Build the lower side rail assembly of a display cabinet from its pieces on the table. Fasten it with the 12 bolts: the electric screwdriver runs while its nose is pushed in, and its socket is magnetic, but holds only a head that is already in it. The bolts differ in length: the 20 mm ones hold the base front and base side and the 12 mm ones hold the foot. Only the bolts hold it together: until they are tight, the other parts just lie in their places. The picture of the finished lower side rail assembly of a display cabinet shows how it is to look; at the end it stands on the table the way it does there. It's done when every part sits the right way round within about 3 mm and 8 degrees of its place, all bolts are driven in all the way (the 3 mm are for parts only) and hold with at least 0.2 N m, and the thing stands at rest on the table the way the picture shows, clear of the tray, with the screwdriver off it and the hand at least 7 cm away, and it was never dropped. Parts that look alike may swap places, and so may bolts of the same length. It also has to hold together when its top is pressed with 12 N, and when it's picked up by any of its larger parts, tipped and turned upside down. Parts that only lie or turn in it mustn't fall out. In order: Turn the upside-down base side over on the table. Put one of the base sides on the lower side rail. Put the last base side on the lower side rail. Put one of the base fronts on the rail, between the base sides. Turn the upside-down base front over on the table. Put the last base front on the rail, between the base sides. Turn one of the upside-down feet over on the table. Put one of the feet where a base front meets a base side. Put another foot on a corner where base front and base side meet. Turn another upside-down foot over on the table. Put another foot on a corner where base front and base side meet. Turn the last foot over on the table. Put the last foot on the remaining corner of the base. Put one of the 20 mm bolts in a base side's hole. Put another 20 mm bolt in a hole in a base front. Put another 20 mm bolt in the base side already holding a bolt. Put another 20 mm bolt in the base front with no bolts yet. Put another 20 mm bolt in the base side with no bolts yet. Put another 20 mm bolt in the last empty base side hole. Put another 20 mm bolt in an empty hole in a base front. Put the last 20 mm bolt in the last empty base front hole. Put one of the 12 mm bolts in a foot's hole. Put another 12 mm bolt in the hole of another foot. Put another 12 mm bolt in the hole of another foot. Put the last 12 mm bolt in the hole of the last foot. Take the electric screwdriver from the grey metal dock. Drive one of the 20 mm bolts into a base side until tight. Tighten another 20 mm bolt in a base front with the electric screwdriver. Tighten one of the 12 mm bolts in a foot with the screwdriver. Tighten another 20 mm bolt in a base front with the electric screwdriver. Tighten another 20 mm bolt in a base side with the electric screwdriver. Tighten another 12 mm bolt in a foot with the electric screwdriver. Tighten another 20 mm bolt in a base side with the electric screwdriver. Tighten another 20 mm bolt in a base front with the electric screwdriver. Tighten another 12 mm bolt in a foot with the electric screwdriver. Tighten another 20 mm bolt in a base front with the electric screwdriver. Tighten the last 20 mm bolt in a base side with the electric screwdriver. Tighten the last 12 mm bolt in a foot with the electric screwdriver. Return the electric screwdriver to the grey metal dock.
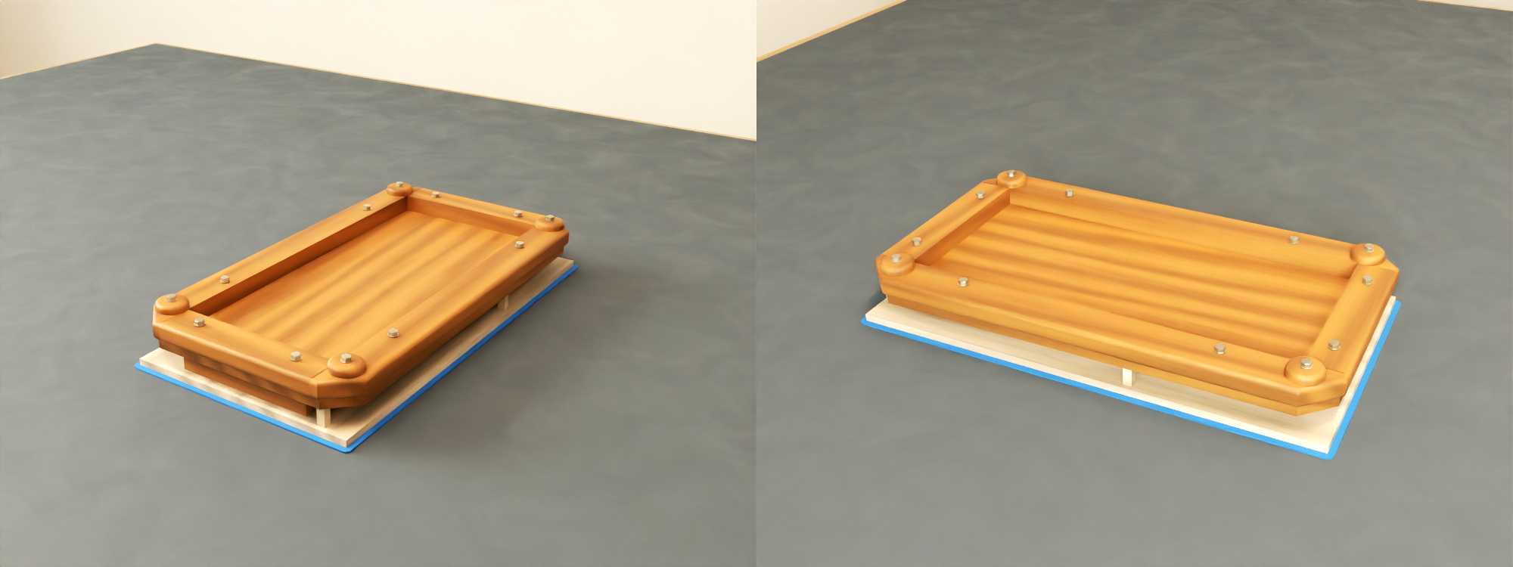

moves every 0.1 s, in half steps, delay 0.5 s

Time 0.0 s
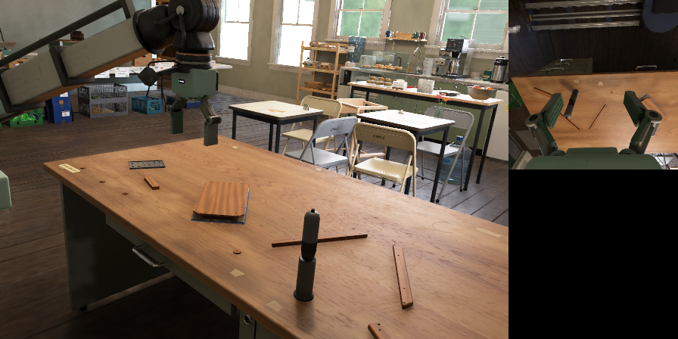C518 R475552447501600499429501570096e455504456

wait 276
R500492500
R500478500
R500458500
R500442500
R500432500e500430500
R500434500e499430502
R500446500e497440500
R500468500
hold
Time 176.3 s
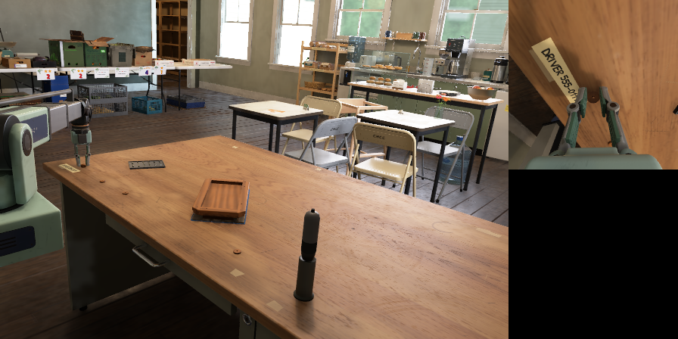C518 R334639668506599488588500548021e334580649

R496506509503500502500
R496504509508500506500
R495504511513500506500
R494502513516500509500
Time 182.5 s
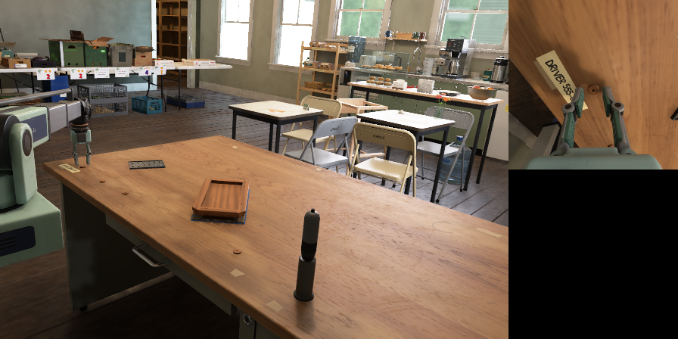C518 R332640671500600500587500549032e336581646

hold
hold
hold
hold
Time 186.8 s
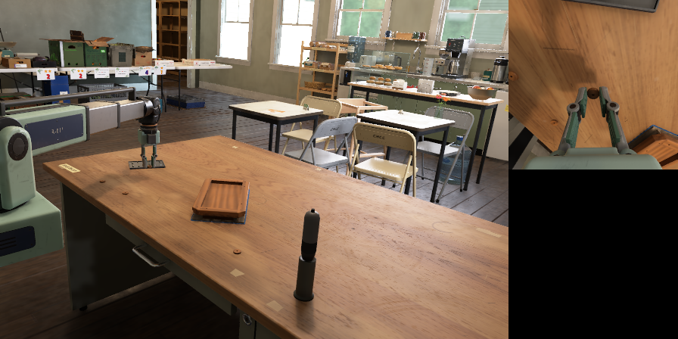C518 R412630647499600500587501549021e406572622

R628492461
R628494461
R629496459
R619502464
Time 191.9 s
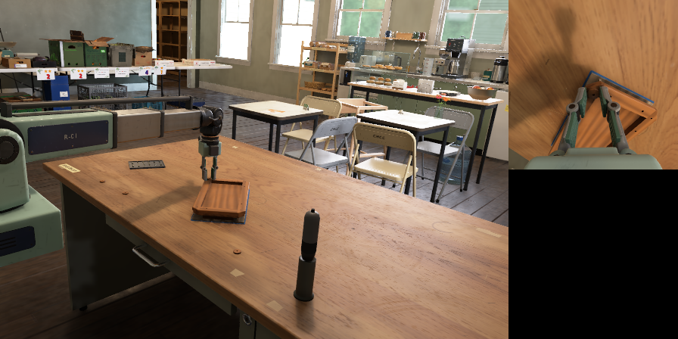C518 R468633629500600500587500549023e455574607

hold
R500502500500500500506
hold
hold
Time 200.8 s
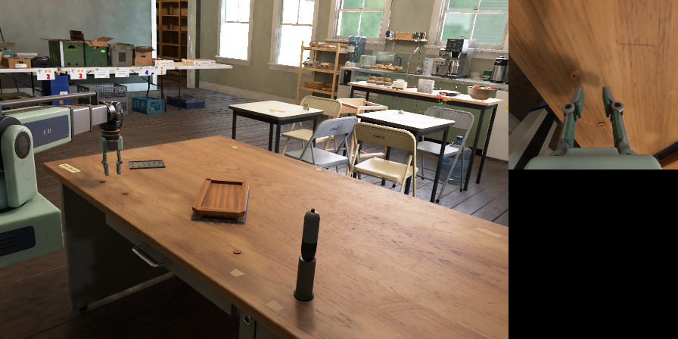C518 R373635631500600500587500549032e371575606

hold
hold
hold
hold
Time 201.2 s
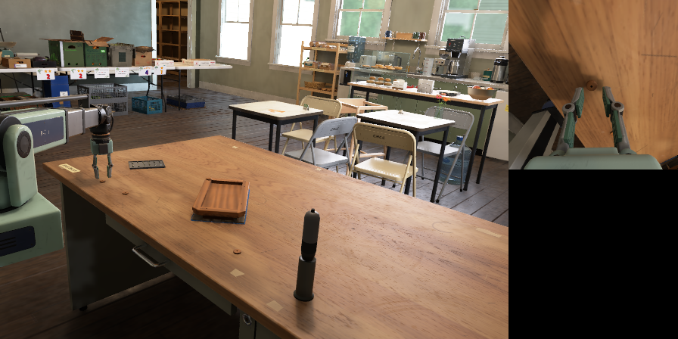C518 R367638631500600500587500549032e367578606

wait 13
R500502500
hold
R499506502
R495512504
R495518504
R495520504
R498520503
R499516502
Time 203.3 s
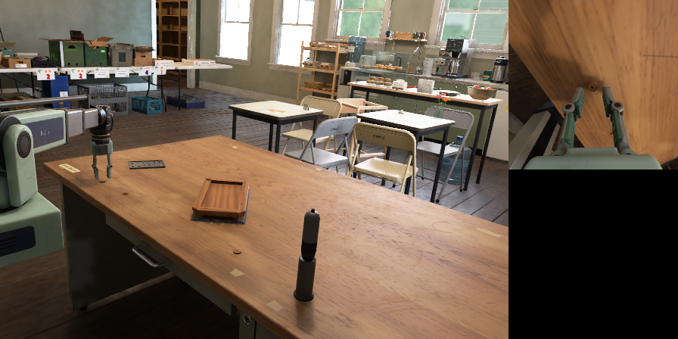C518 R367638631500600500587500549032e367578606

R500512500
hold
R500502500500500500486
hold
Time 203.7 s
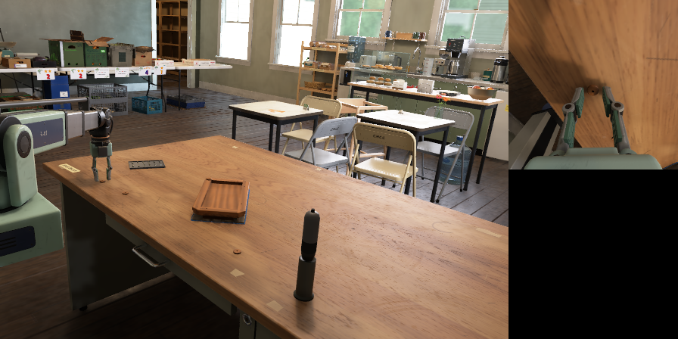C518 R366641632500600500587500549032e366581606

hold
hold
hold
R500502500500500500495
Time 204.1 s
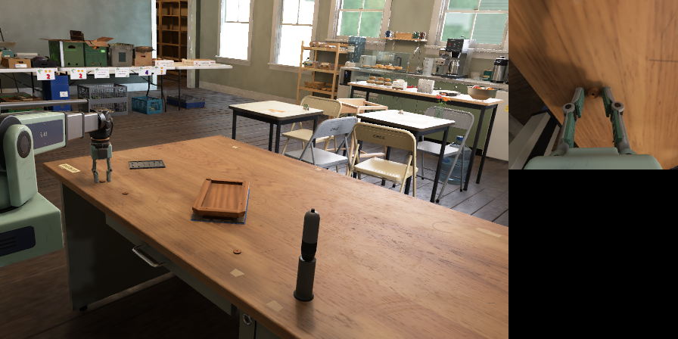C518 R366642632500600500587500549031e366582606

hold
hold
hold
hold
hold
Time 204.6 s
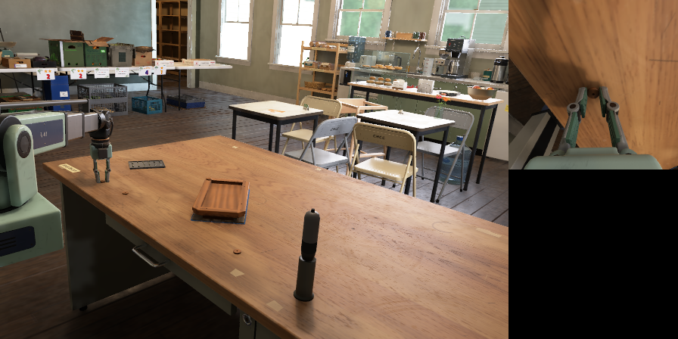C518 R366642632500600500587500549021e366582606

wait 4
R500498500
R500492500
R501482498
R506476495
R523476482
R545478468
R569476451
R588472437
R602470428
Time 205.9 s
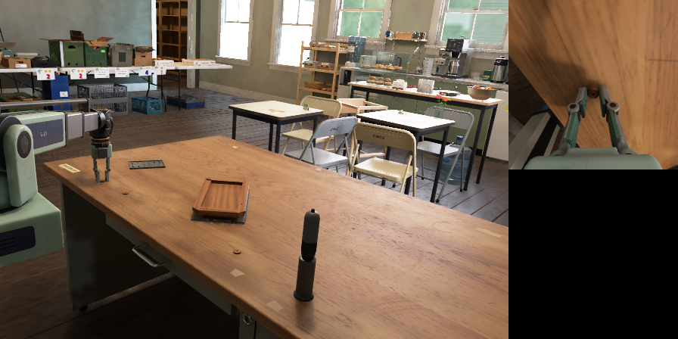C518 R366641632500600500587500549021e366580606

R609472422
R609476422
R606478423
R607482424
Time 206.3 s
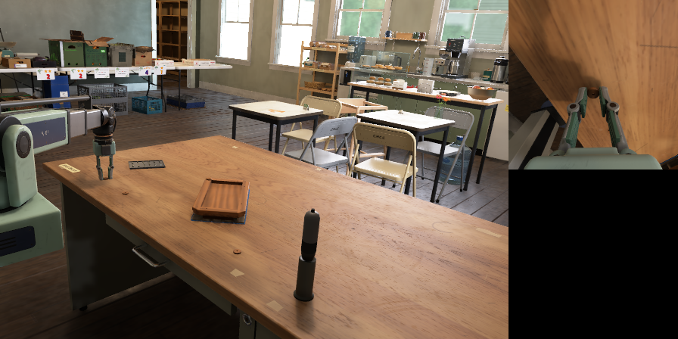C518 R374637627499600500587501549021e374577600

R610484424
R613488423
R614488422
R614488422
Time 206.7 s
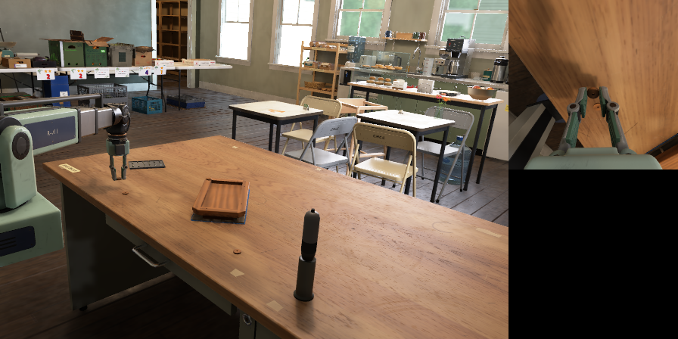C518 R391632615499600500587501549021e389573588

R613488420
R612490418
R612494418
R612494418
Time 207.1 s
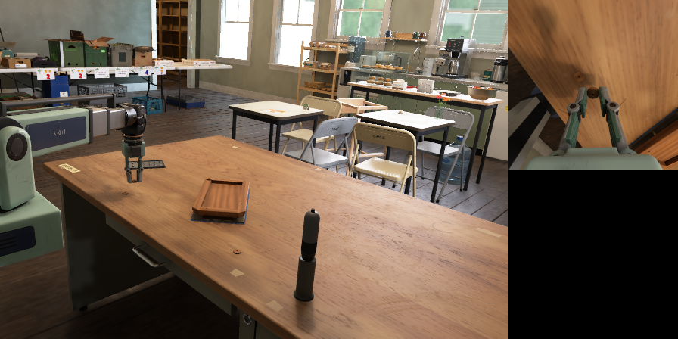C518 R411630601499600500587501549021e404571576

R611494419
R611494419
R608494420
R610496421
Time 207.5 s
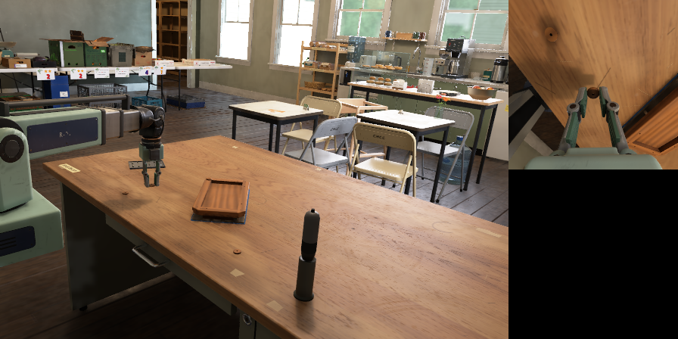C518 R427628590499600500587501549021e419569564

R605502425
R593512434
R573520449
R547524467
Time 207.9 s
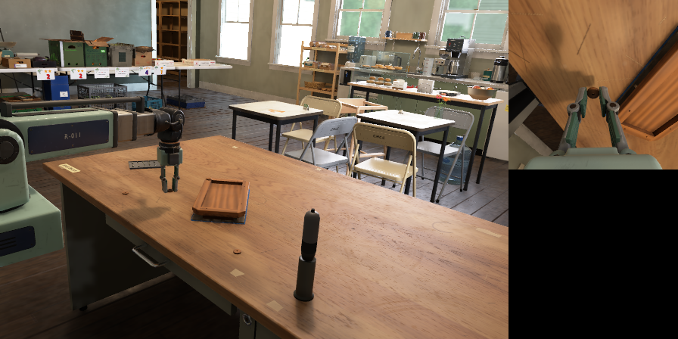C518 R445627577499600500587501549021e433569553

R524522483
hold
hold
hold
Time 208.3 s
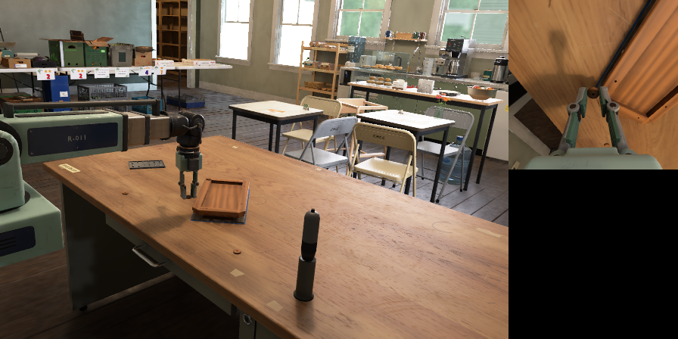C518 R461628565499600500587501549021e446570544

hold
hold
hold
hold
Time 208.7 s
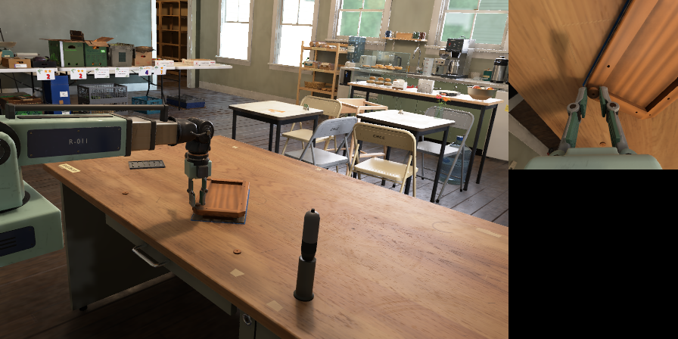C518 R466631562500600500587500549021e448572543

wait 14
R502502501
R500506503
R500508503
R500510503
R499508502
R499506502
hold
R500502500500500500515
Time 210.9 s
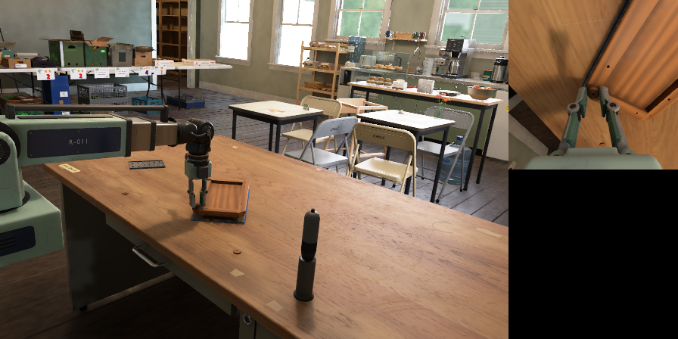C518 R466632562500600500587500549021e448572543

hold
hold
R500502500500500500495
hold
hold
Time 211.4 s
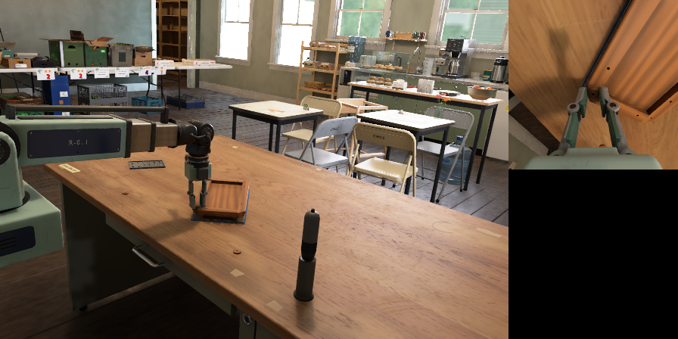C518 R466633563500600500587500549021e448573543

R500502500
hold
hold
hold
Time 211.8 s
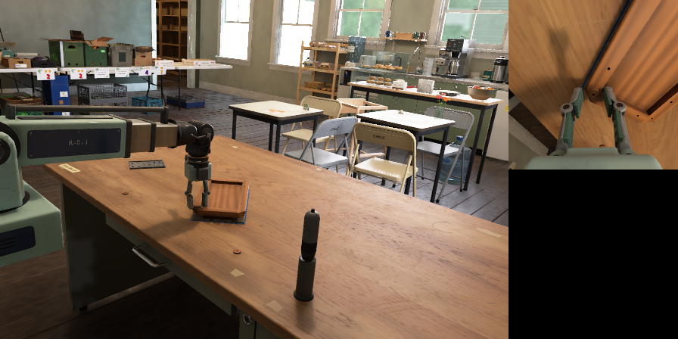C518 R466633563500600500587500549024e448573543

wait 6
R500502500500500500506
hold
hold
hold
hold
R500500500
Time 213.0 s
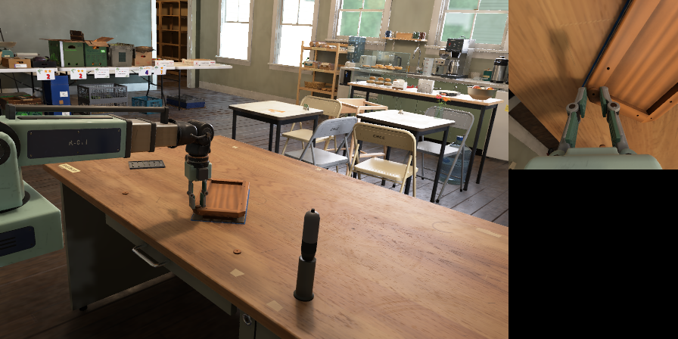C518 R466633563500600500587500549023e448573543

R500498500
R502490501
R502480501
R500476500
R500478500
R498484499
hold
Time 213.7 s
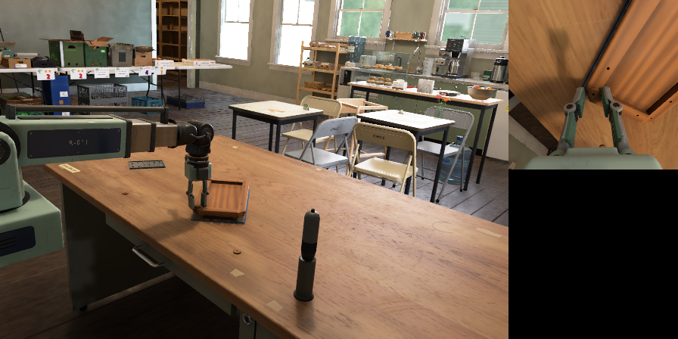C518 R466632563500600500587500549029e448573543

hold
hold
hold
hold
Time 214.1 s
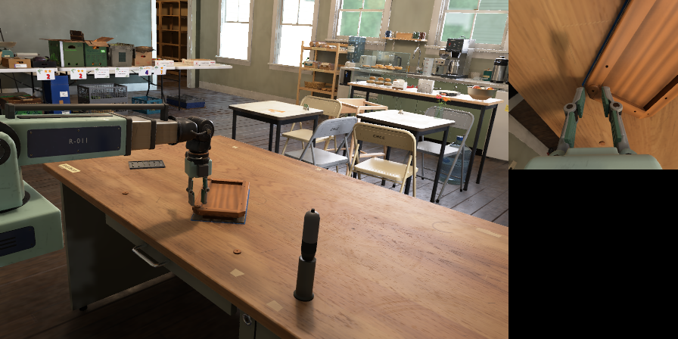C518 R466629563500600500587500549029e448570543

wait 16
R500498500
R499494502
R490490507500500500503
R473488518
R448492532
R421500549
R401506564
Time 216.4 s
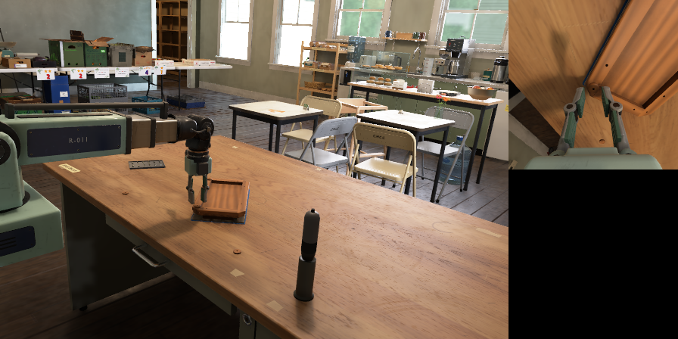C518 R466628563500600500587500549029e448569543

R388512572
R384516575
R382518573
R382518573
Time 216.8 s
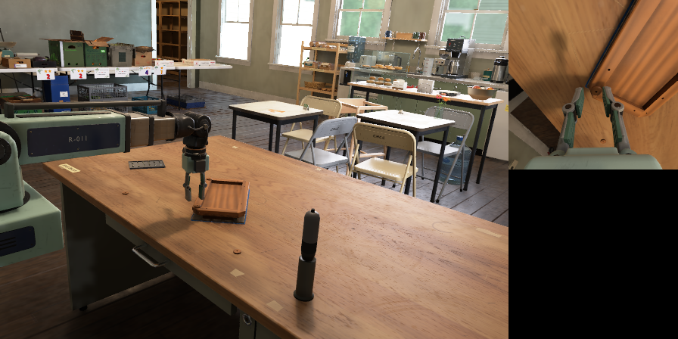C518 R461627566500600500587500549032e443568547

R383516576
R383514576
R383516576
R383516576
